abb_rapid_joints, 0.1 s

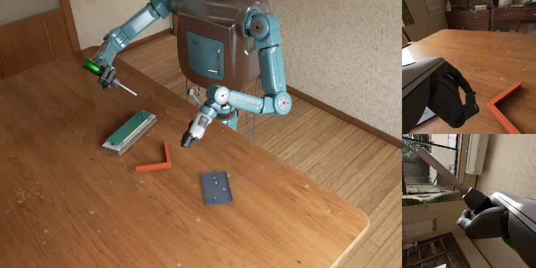R joints 63 30 -53 84 -11 12 29, 678 -41 306, 86 46 -22, -16 66 74, 0, tips 35 64 103, 20 38 68, 6 37 67. L joints 24 29 -19 119 13 -75 77, 553 211 103, 34 -47 -82, -82 -57 -1, 0, tips 18 -39 106, 19 -52 107, 6 -45 63. Torso joints 255. Base. Camera 1345 928 1044, -60 -48 -64, -62 79 -1
T_ROB_R: MoveAbsJ [63.3,29.9,-53.1,84.4,-10.8,11.9,28.8], vmax, fine, tool0;
T_ROB_R: g_MoveTo 0.0;
T_ROB_R: Set_thumb [35.1,63.7,102.8];
T_ROB_R: Set_index [20.1,37.7,67.5];
T_ROB_R: Set_middle [5.7,37.3,67.2];
T_ROB_L: MoveAbsJ [23.9,29.1,-18.9,119.0,12.7,-74.8,77.4], vmax, fine, tool0;
T_ROB_L: g_MoveTo 0.0;
T_ROB_L: Set_thumb [18.1,-39.3,105.6];
T_ROB_L: Set_index [19.5,-52.1,107.5];
T_ROB_L: Set_middle [6.3,-44.9,62.9];
Set_torso [255.2];
Set_base [0.0,0.0,0.0];

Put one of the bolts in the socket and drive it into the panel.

T_ROB_R: MoveAbsJ [63.6,30.1,-53.6,84.6,-10.6,11.6,29.2], vmax, fine, tool0;
T_ROB_R: Set_thumb [34.5,65.2,101.9];
T_ROB_R: Set_index [21.3,46.9,56.7];
T_ROB_R: Set_middle [5.8,44.3,58.2];
T_ROB_L: MoveAbsJ [22.6,23.8,-20.9,124.0,7.9,-75.7,81.1], vmax, fine, tool0;
T_ROB_L: Set_thumb [18.8,-42.4,103.7];
T_ROB_L: Set_index [20.0,-48.6,105.5];
T_ROB_L: Set_middle [6.3,-44.2,63.4];
